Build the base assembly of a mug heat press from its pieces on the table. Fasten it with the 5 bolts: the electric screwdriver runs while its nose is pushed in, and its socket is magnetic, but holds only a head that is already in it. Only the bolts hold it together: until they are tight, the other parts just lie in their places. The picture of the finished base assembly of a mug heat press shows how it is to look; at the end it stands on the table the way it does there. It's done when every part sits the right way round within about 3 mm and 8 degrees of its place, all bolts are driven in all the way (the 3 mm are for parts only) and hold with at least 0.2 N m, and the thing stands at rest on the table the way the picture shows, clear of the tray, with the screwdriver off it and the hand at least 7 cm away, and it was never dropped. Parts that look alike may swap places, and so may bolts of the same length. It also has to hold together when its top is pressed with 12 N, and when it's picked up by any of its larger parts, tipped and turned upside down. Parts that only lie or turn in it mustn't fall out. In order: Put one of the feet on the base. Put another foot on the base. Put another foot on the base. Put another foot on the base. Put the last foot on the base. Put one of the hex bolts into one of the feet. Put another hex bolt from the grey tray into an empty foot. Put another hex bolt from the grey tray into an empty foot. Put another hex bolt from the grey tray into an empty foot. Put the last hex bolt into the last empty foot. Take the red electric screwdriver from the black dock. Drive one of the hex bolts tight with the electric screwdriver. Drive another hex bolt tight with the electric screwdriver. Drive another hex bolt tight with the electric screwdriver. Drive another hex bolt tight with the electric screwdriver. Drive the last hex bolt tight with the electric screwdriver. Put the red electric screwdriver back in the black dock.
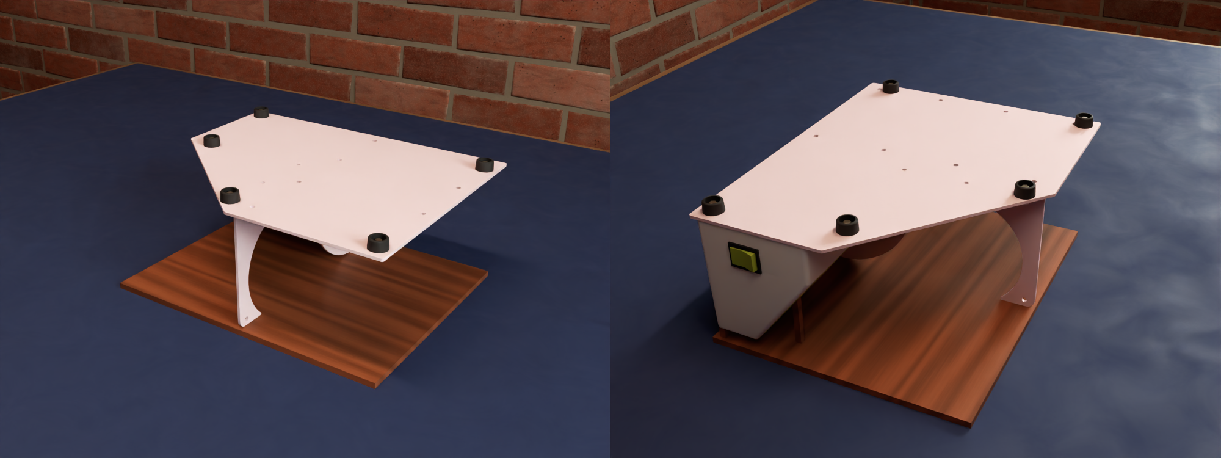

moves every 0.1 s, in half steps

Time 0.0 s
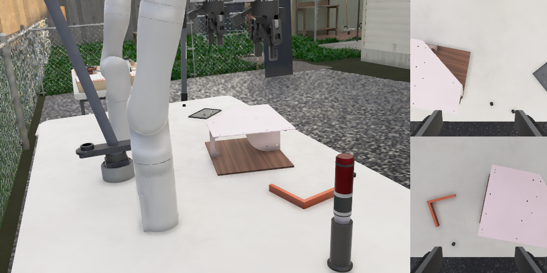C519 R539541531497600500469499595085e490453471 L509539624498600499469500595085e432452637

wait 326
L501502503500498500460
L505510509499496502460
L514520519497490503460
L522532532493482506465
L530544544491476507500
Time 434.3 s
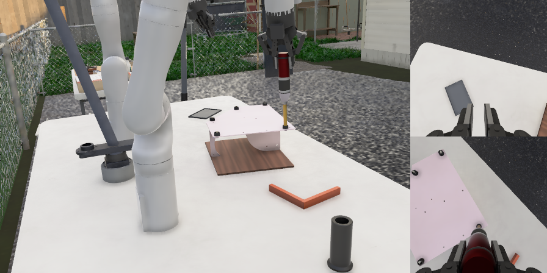C519 R555546540514595527592498460032e493454462 L506535686536590524555500417014e412450627

hold
hold
hold
hold
hold
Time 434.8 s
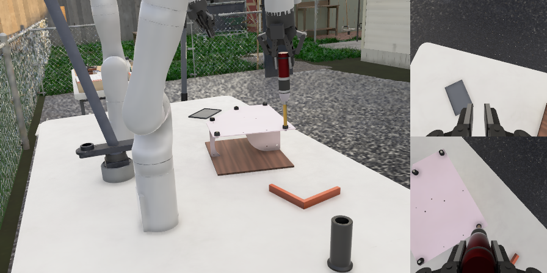C519 R555546540514595527592498461032e493454462 L506535686536590524555500417014e412450627

hold
hold
hold
hold
hold
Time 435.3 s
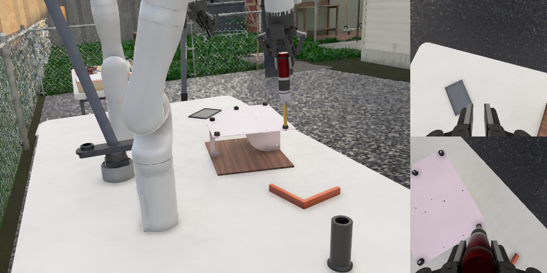C519 R555546540514595527592498460032e493454462 L506535686536590524555500417014e412450627

hold
hold
hold
hold
hold
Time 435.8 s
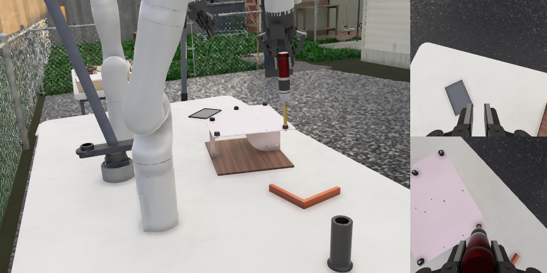C519 R555546540514595527592498460032e493454462 L506535686536590524555500417014e412450627

hold
hold
hold
hold
hold
hold
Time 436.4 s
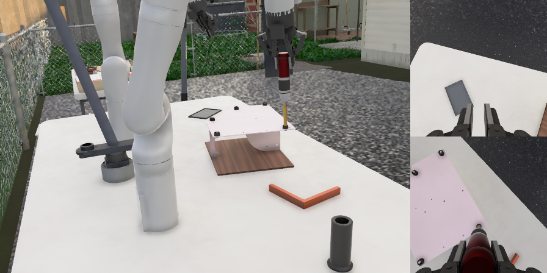C519 R555546540514595527592498460032e493454462 L506535686536590524555500417014e412450627

hold
hold
hold
hold
hold
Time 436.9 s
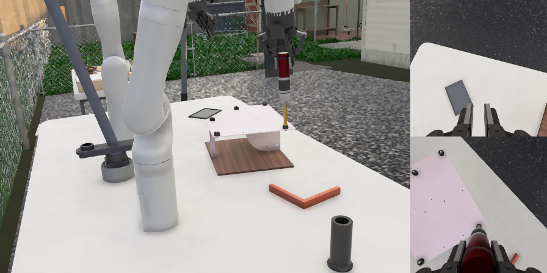C519 R555546540514595527592498460032e493454462 L506535686536590524555500417014e412450627

hold
hold
hold
hold
hold
hold
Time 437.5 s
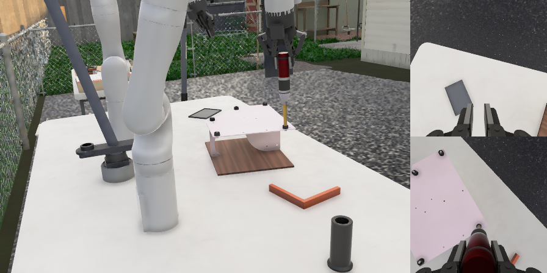C519 R555546540514595527592498460032e493454462 L506535686536590524555500417014e412450627

hold
hold
hold
hold
hold
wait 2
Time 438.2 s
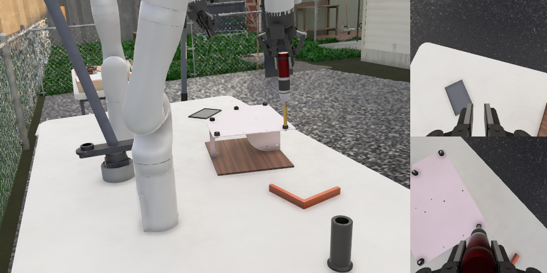C519 R555546540514595527592498460032e493454462 L506535686536590524555500417014e412450627

hold
hold
hold
hold
hold
